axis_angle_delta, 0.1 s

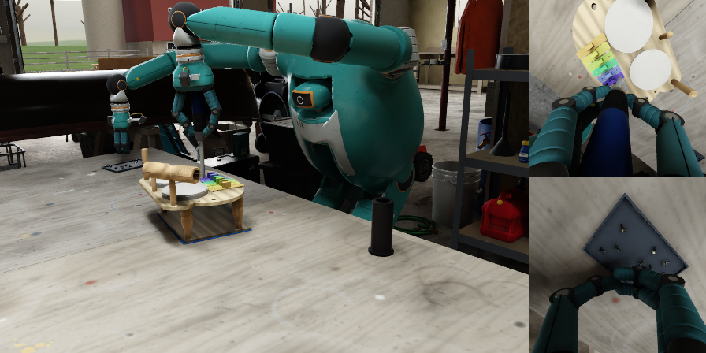R 499 -553 37, 0 0 -100, 57 82 0, 0, tips 0 -5 128, 12 3 129, -12 4 130. L 571 85 207, -5 3 -100, 69 -72 -6, 17, tips 0 17 145, 12 -17 146, -12 -16 147. Base. Camera 1105 1008 383, -59 -76 -26, -79 62 -3

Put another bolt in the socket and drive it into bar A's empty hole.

right position: -0.7 0.5 -0.8; thumb: 0.0 -0.1 0.0; index: 0.0 0.2 0.1; middle: 0.0 0.1 0.0
left position: -0.1 -0.1 -0.6; rotation: 0.69 -0.60 -0.39 0.1; gripper: 0.2; thumb: 0.0 -2.5 -1.3; index: 0.0 2.5 -1.3; middle: 0.0 1.8 -0.7
base: 0.0 0.0 0.0
